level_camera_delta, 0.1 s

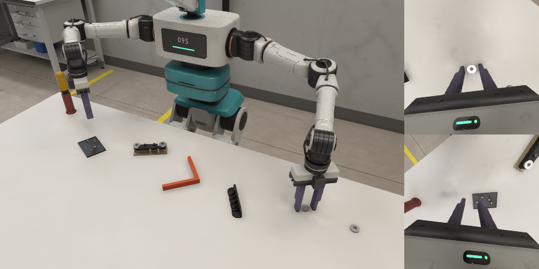R -468 677 1091, 0 100 0, 39 0 -92, 38. L 316 787 685, 0 100 0, 99 0 11, 42. Base. Camera 799, -1 59 81, 100 2 0

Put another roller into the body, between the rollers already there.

L500500500500500500474
